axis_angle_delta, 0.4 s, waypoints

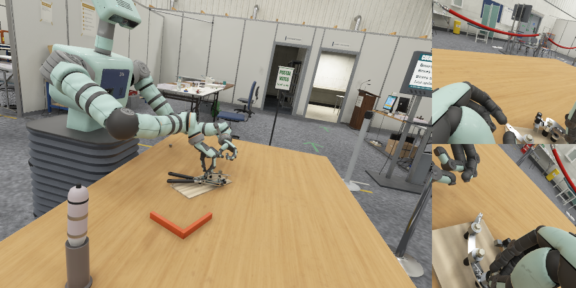R 564 -59 52, -1 1 -100, 98 -17 -1, 1, tips 13 33 104, 20 47 105, 5 47 104. L 615 40 73, -22 -84 -50, -97 25 0, 4, tips 14 -27 91, 15 -52 92, 5 -36 62. Base. Camera 739 -944 449, -16 94 -30, 97 21 14

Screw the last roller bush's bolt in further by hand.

right position: 0.1 0.1 -0.1; rotation: -0.05 -0.01 -1.00 14.6; gripper: 0.0; thumb: 0.1 0.3 -0.1; index: 0.0 -0.1 -0.1; middle: 0.0 -0.1 0.0
left position: 0.0 0.0 0.0; gripper: 0.5; thumb: 0.0 0.0 0.0; index: 0.0 0.0 0.0; middle: 0.0 0.0 0.0
base: 0.0 0.0 0.0
